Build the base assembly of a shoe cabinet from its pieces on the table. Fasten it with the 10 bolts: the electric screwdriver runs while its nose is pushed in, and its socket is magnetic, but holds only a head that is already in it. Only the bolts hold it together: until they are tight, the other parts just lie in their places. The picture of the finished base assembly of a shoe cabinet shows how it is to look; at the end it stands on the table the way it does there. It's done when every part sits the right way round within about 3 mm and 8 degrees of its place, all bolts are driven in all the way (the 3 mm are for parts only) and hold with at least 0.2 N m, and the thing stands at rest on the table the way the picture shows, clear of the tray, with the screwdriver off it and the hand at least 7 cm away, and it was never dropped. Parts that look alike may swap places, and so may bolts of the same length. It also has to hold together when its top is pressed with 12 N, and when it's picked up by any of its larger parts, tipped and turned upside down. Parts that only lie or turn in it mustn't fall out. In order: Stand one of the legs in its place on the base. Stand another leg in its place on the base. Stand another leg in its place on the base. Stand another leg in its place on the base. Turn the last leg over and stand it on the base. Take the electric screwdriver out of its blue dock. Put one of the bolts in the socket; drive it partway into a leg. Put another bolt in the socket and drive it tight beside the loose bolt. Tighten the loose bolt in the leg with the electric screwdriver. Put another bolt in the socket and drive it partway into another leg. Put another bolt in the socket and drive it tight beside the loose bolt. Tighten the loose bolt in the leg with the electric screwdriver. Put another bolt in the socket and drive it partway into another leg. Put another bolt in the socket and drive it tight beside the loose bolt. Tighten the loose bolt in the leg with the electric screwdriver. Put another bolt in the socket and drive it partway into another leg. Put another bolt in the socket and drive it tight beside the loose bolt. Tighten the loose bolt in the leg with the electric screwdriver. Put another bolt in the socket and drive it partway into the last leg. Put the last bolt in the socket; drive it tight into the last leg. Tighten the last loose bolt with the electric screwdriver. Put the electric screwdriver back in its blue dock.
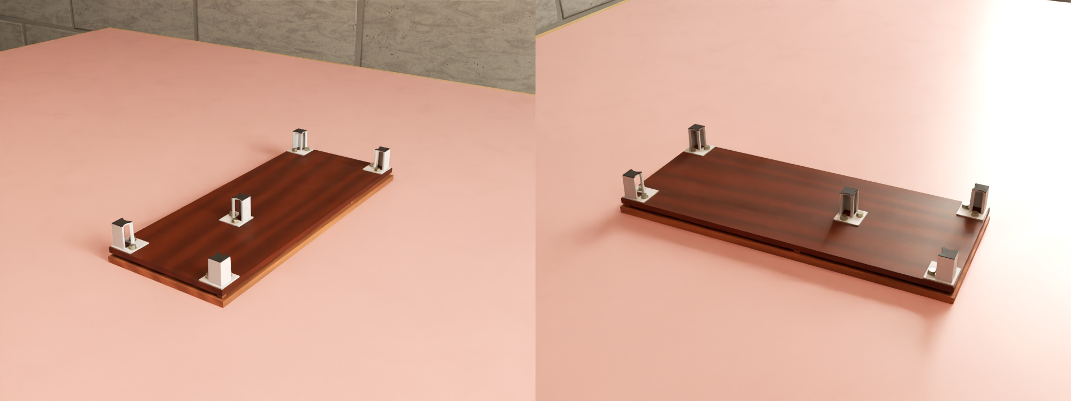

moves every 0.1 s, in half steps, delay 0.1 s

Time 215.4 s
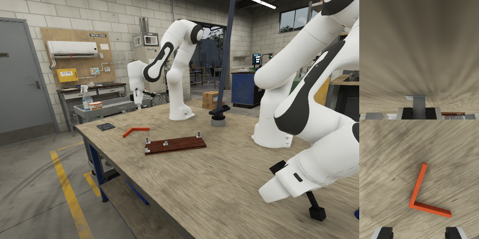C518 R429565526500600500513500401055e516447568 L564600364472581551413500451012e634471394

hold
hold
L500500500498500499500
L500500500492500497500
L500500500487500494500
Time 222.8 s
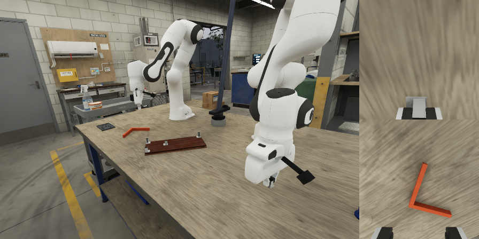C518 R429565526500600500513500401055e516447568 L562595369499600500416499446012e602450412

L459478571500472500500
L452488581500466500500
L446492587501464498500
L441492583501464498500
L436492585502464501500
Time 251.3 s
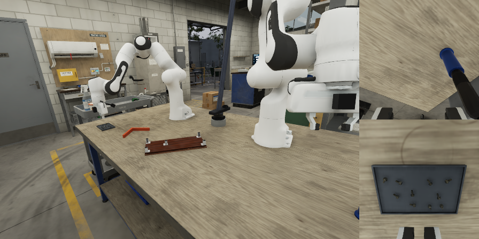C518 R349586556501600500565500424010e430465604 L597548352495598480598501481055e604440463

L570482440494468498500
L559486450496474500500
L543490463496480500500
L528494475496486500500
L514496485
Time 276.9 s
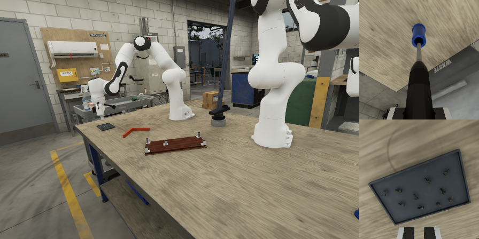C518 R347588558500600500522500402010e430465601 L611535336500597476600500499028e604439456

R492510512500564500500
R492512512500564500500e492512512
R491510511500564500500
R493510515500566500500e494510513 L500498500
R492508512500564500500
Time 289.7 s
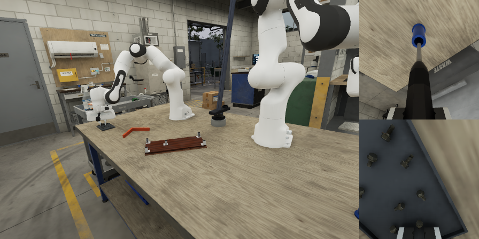C518 R342603566500600500402500481010e422475604 L611535336500597476600500499028e604439456

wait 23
R500500500498500499497
hold
R500500500500500500500
R500500500
hold
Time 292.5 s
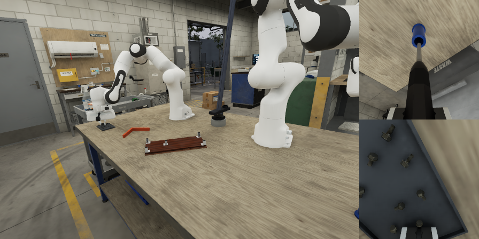C518 R342603566500600499402500481005e422476605 L611535336500597476600500499028e604439456

hold
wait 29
R500502500e499504509
hold
hold
hold
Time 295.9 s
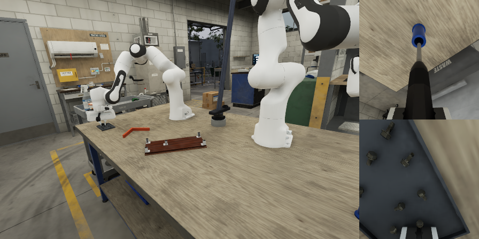C518 R342603566500600499402500481005e422476606 L611535336500597476600500499028e604439456

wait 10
R500500500500500500495
hold
hold
hold
hold
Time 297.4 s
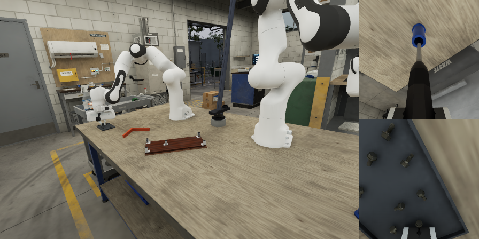C518 R342603566500600499402500481002e422476606 L611535336500597476600500499028e604439456

hold
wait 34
R500498500 L499498502
R500492500 L493498507499502502500
R500480500 L484496518499506502500
R504464498 L468494534500510500500
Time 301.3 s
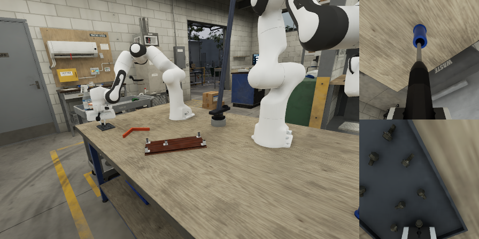C518 R342602566500600499402500481002e422476606 L610535337499597475600500498028e604439457

R510448495 L451494549500514500500
R519428489 L437494564500518500500
R529412481 L428496575502522501500
R538404475 L423496581503524499500
R546406470 L422494583503526499500e510528588
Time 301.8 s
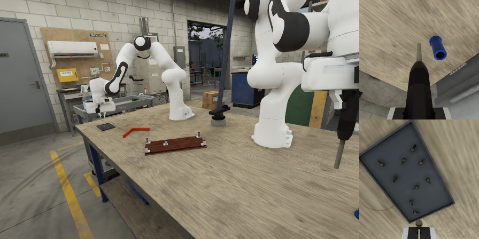C518 R348582563499600499402499481002e434462604 L593534355495597476598500480028e604443477

R548406467 L421492582500526500500
R549406465499498497500 L419490577502526501500
R554416461493494496500e580446457 L418490575502524501500
R560432455487488494500 L414490573502524501500
R573454447480482494500 L414492570502526501500
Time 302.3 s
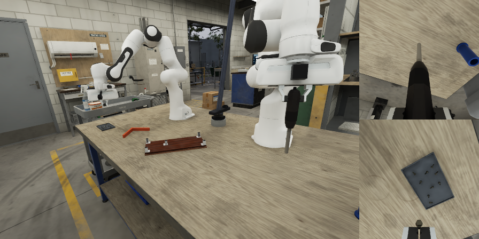C518 R360561554500600496402500478002e450449597 L574532373490597477592500461028e609450493

R582472439473476490500 L413492568502526501500
R589490436468470487500 L412492569502524501500e537516517
R591498437465468484500e564488408 L409490570502524501500
R594500432464466482500 L411490571502524501500
R596494429464466479500 L413488572502524501500
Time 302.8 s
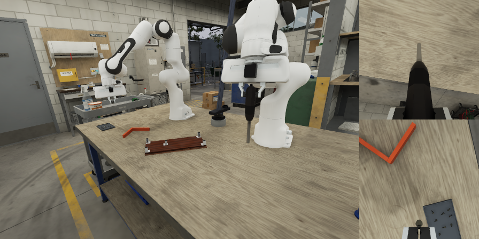C518 R382556539513595473411500455002e469442579 L551530391486597480581500442028e619455500

R598494430465466477500 L416490579502526501500
R596494433464464474500 L420492584502526501500
R595496435466464471500 L426496588502526501500e523500491
R596498433470464469500 L431496591502526501500
R598496433473464468500 L436494595500526500500
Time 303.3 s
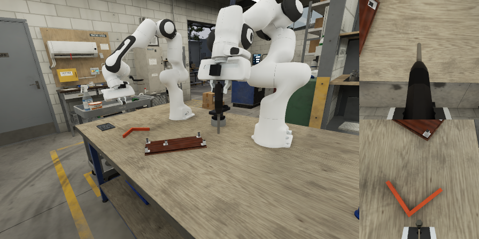C518 R407556522544578456429500429002e476442572 L530529412482597484567500425028e627456498

R597494434474466467500e432508561 L438490600500526500500
R598494437475466465500 L438488600502526501500
R599494440478464464500 L437490597502526501500
R599494440480466465500e393544555 L435492593502526501500
R599500440482468465500 L431492591502524501500
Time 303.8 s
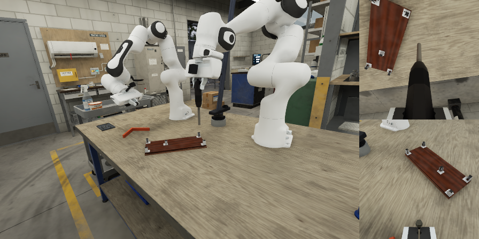C518 R435554504580548463458500409002e452447589 L512527440478597488546500411028e630453493

R591512440487472468500e396564506 L428492589503524499500e463476476
R580526442490476475500 L425492587502526501500
R574544445494484484500 L424492584502526501500
R568560451496492488500 L424494584502526501500
R564570456e449558453 L426494581502524501500
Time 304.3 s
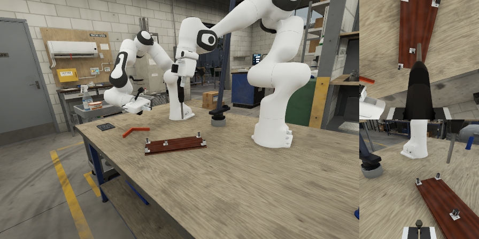C518 R455561490593528477476500403002e431462587 L495526460477597493527500404028e621448487

R562574459500500500500 L428494577502524501500
R562564464 L438498567502520501500
R558552469 L448508554502516501500
R551536476 L464514537503510502500e459494478
R544522483 L479518522502506501500
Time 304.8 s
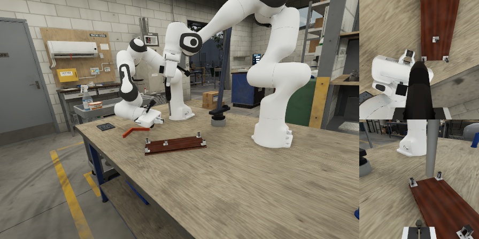C518 R473578480594526478477500403002e420478574 L479527478477597498509500400028e604443478

R531510489 L489514510
R520504494 L495512504
R511502498 L497506501
hold
hold
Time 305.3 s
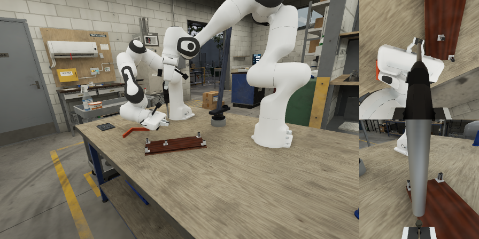C518 R478580479594527478477500403002e419479571 L477530479476597498508500400028e602443476

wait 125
L503508499
L506524499501500503500
L506530499e496500502
L504518500
hold
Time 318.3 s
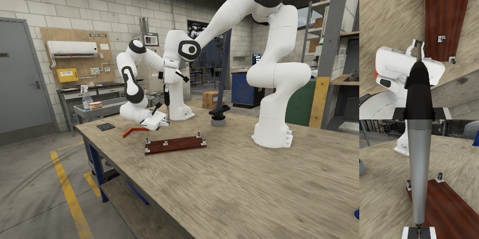C518 R478580479594527478477500403002e419479572 L478534479475597499508501400028e601443476

hold
hold
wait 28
L499500502
L499502502
L499502502
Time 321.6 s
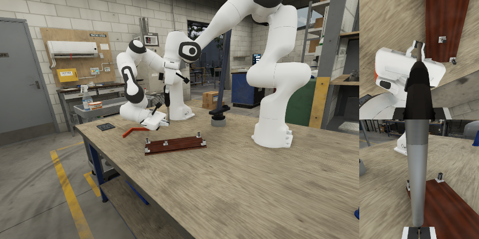C518 R478580479594527478477500403002e419479572 L478535479475597499508501400028e601443476

L500502500
hold
L500502500
hold
hold
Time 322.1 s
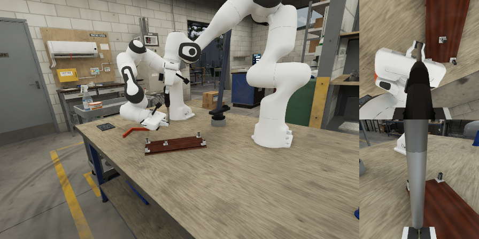C518 R478580479594527478477500403002e419479571 L478535479475597499508501400028e600443476

R500498500
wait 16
L500500500500510500500
L500500500498524499500
L500500500500536500500
L500500500500544500500
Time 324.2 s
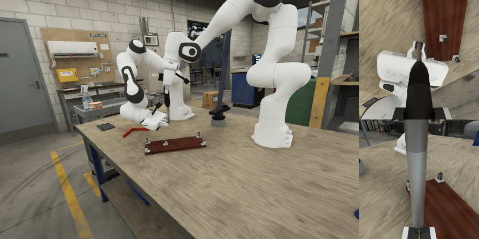C518 R478580479594527478477500403002e419479572 L478535479475597501497500400028e600442474

L500500500499550502500
L500502500499554502500
L500502500500556500500
L500502500498558499500
L500502500498556499500
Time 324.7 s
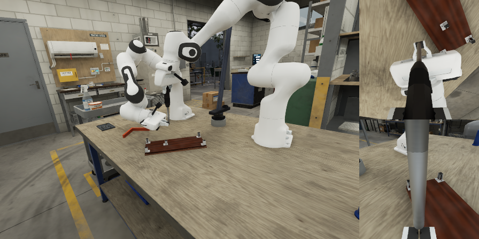C518 R478580479594527478477500403002e419479572 L478535479478597512450499413028e598441468

L500502500500556500500
L500500500500556500500
L500500500499554502500
L500502500499532502500
L498502499500502500500
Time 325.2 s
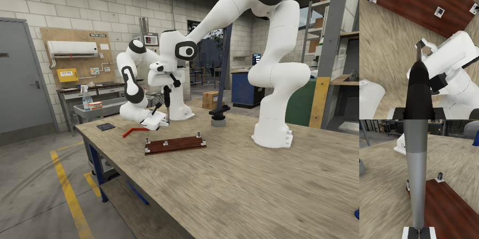C518 R478580479594527478477500403001e419479572 L478535479486597520414498449028e595441463

L500502500500474500500
L500500500500454500500
L500500500500444500500
L500502500500442500500e512502522
L500502500500442500500
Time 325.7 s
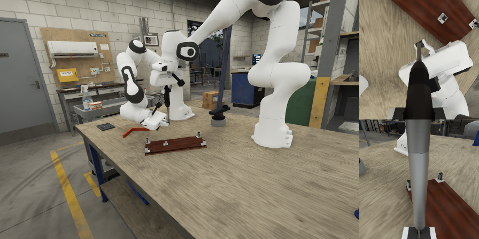C518 R478580479594527478477500403002e419479572 L478535479479597514440499420028e597441466

L502500501500442500500
L502500501500442500500
L500500500500442500500
L498500499501444498500
L500500500503448499500e504506527
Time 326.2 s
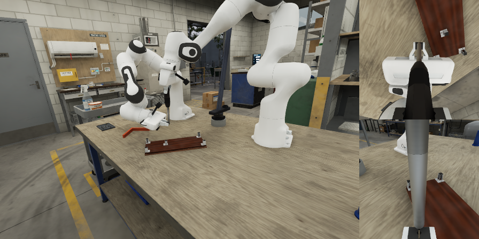C518 R478580479594527478477500403002e419479572 L478536479475597502489500401028e599442471

L500500500502466501500
hold
L500500500500498500500
hold
hold
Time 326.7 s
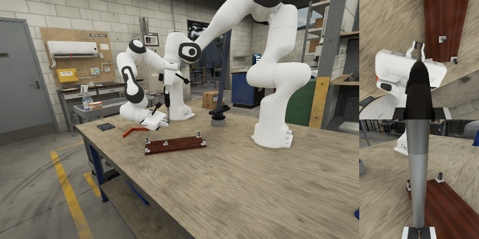C518 R478580479594527478477500403002e419479572 L478536479475597498505500400028e600442475

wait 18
L500496500
L500492500
L500486500
L500478500
L500478500
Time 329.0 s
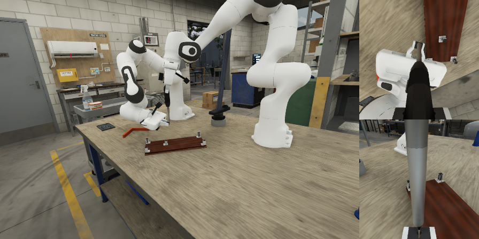C518 R478580479594527478477500403002e419479572 L478534479475597499505500400028e601442475

L500484500
L498490499
hold
L500498500
hold
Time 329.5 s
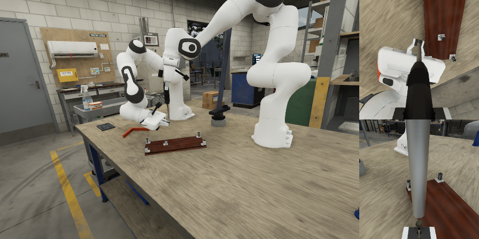C518 R478580479594527478477500403002e419479572 L478531479475597499505500400028e602443476

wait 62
L500502500
L500512500
L500520500
L500516500
hold
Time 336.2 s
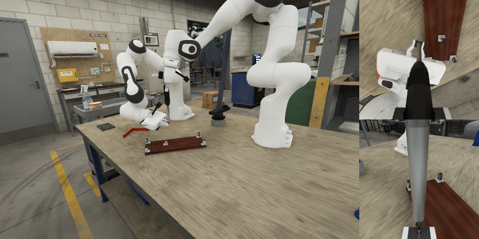C518 R478580479594527478477500403002e419479572 L478534479475597499505500400028e601442475

L500500500
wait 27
L500500500
hold
L500502500
L500502500
L500502500
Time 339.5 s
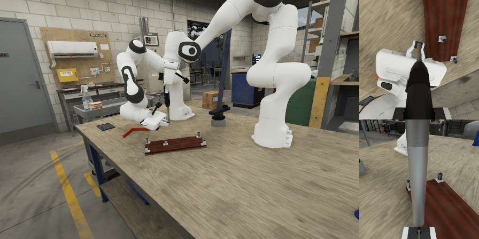C518 R478580479594527478477500403002e419479572 L478535479475597499505500400028e600442474

hold
L500502500
hold
hold
hold
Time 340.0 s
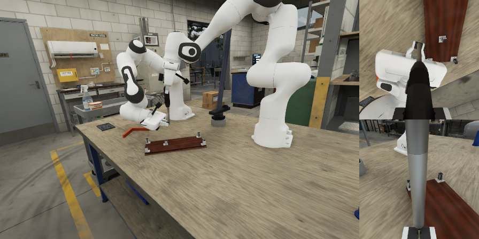C518 R478580479594527478477500403002e419479572 L478535479475597499505500400028e600442474

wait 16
L500500500502506501500
L500500500502520501500
L499500502500534500500
L499500502500542500500
L499500502500548500500
L500502500500552500500
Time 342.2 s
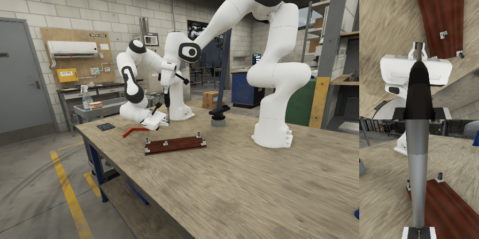C518 R478580479594527478477500403002e419479572 L478535479475597504483499401028e599442471

L502502501500556500500
L503500499500556500500
L501500498500556500500
L500500500500556500500
L498500499500556500500
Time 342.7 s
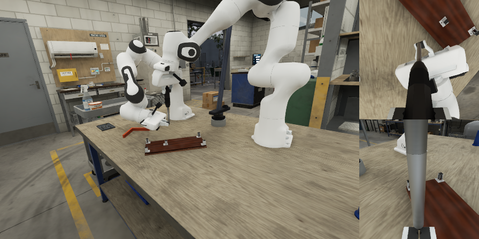C518 R478580479594527478477500403002e419479572 L479536479481597516433499426028e596441464

L500500500498556499500
L498502499500540500500
L500500500500512500500
L501500498500482500500
L500500500499460502500
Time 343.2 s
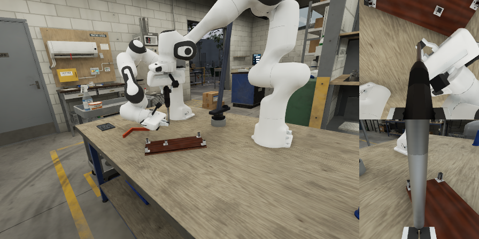C518 R478580479594527478477500403002e419479572 L478536479488597521412499452028e594441462

L498500499500448500500
L498500499500444500500
L500500500500442500500
L501500503499442502500e513502525
L499500502499442502500
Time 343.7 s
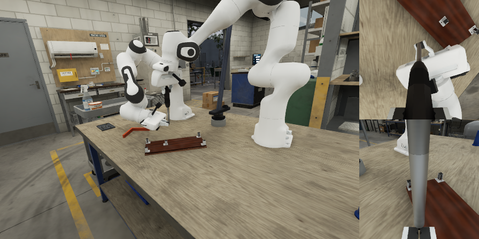C518 R478580479594527478477500403002e419479572 L478536479479597513448500415028e598441466

L500500500502442501500
L500500500502444501500
L499500502502448501500
L499500502502458501500
L500500500502478501500
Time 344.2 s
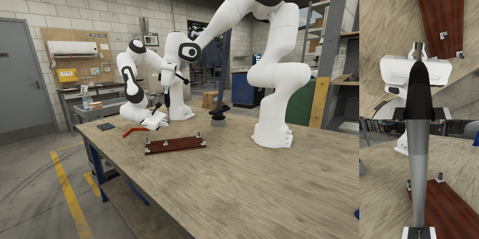C518 R478580479594527478477500403002e419479572 L478536479475597501496500400028e599442472

hold
hold
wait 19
L499498502
L499494502
L499486502
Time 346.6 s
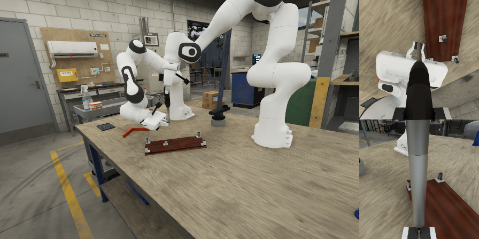C518 R478580479594527478477500403002e419479572 L478536479475597499502500400028e600442472

L500480500
L500478500
L501484498
L501490498
hold
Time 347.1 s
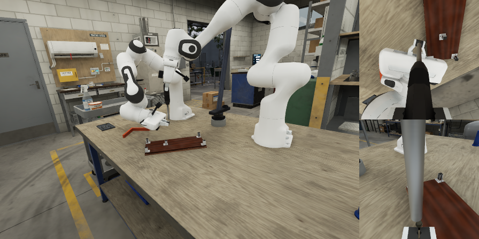C518 R478580479594527478477500403002e419479572 L478532479475597500501500400028e602442473

hold
hold
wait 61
L500506500
L501516498
L503520499499500502500
